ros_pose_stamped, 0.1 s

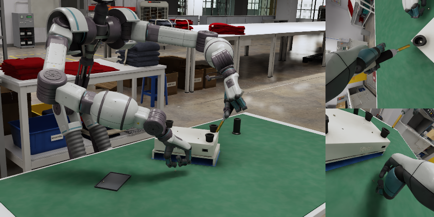R 774 -162 26, -4 3 -100, 51 86 0, 0, tips 24 44 133, 27 72 136, 9 55 93. L 909 131 246, 39 43 -81, -57 81 16, 0, tips 85 -118 98, 31 -50 99, 7 -52 90. Base. Camera 1757 -1418 715, -63 73 -26, 75 66 3
right_pose: {position: {x: 0.7738, y: -0.1619, z: 0.0263}, orientation: {x: -0.265, y: -0.964, z: -0.008, w: 0.025}}
right_gripper: {position: 0.0000}
right_thumb: {thumb_x: 0.0243, thumb_y: 0.0441, thumb_z: 0.1333}
right_index: {index_x: 0.0270, index_y: 0.0723, index_z: 0.1355}
right_middle: {middle_x: 0.0087, middle_y: 0.0546, middle_z: 0.0929}
left_pose: {position: {x: 0.9092, y: 0.1306, z: 0.2461}, orientation: {x: -0.264, y: 0.915, z: 0.163, w: 0.260}}
left_gripper: {position: 0.0000}
left_thumb: {thumb_x: 0.0847, thumb_y: -0.1176, thumb_z: 0.0977}
left_index: {index_x: 0.0307, index_y: -0.0500, index_z: 0.0987}
left_middle: {middle_x: 0.0070, middle_y: -0.0516, middle_z: 0.0896}
base: {forward: 0.0000, left: 0.0000, turn_left: 0.000}

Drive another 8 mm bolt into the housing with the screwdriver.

right_pose: {position: {x: 0.7721, y: -0.1611, z: 0.0258}, orientation: {x: -0.263, y: -0.964, z: -0.007, w: 0.025}}
right_gripper: {position: 0.0005}
right_thumb: {thumb_x: 0.0242, thumb_y: 0.0435, thumb_z: 0.1335}
right_index: {index_x: 0.0270, index_y: 0.0724, index_z: 0.1356}
right_middle: {middle_x: 0.0087, middle_y: 0.0538, middle_z: 0.0924}
left_pose: {position: {x: 0.9085, y: 0.1304, z: 0.2474}, orientation: {x: -0.264, y: 0.915, z: 0.161, w: 0.257}}
left_thumb: {thumb_x: 0.0829, thumb_y: -0.1183, thumb_z: 0.0984}
left_index: {index_x: 0.0311, index_y: -0.0502, index_z: 0.0922}
left_middle: {middle_x: 0.0076, middle_y: -0.0530, middle_z: 0.0835}
